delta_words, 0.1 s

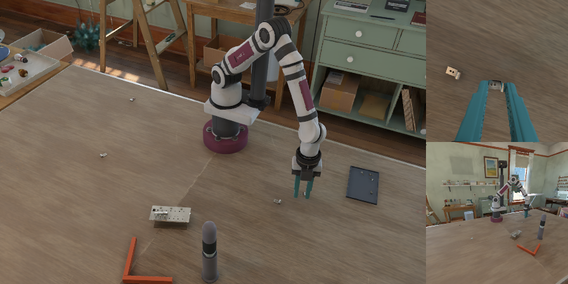R 267 904 769, 3 100 -3, 99 -3 -15, 23. Camera 1718, -1 67 75, 100 1 0

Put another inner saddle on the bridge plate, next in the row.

R left 43 up 22 near 22 tipnear 1 ccw 11 tipleft 1 close 8
